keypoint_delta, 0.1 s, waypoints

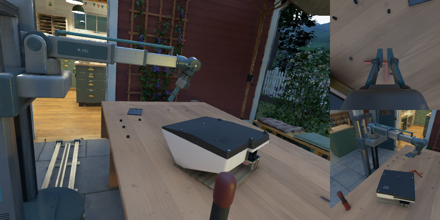R 59 232 1109, -43 90 7, 16 0 99, 11. Base. Camera 1163, 3 26 96, 100 -10 0

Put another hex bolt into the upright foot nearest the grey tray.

R449525544484490532497490528 B500500500
